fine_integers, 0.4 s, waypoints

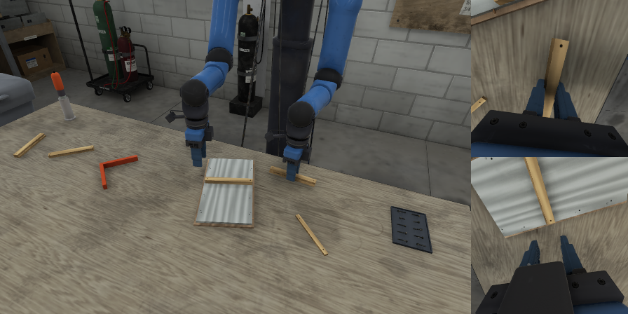R 581 -81 102, 0 0 -100, 97 26 0, 40. L 456 196 39, 0 0 -100, -100 7 0, 21. Base. Camera 1248 352 665, -74 -34 -58, -42 91 1
58108,-8112,10193,-19094,-24919,58,4007,45576,19554,3949,21471,-22925,-78,2113,0,0,0

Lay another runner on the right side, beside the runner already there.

58142,-8079,15996,-19082,-24910,90,4007,47697,24234,8184,16712,-26595,-39,0,-1,0,0
